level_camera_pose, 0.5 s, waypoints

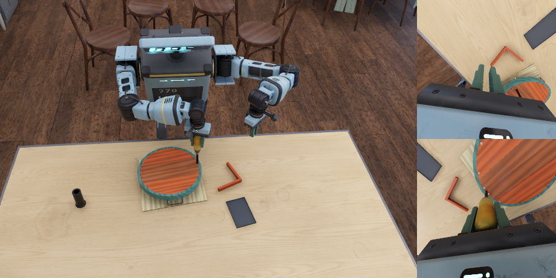R -19 1263 1206, 0 100 0, -98 0 20, 35. L 242 1239 1258, 0 100 0, -64 0 -77, 13. Base. Camera 1495, 2 71 70, 100 -3 0
R495816551500600500402500520035 L560810565500600500436500423013 B500500500

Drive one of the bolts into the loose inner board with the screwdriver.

R494818556500600500402500520020
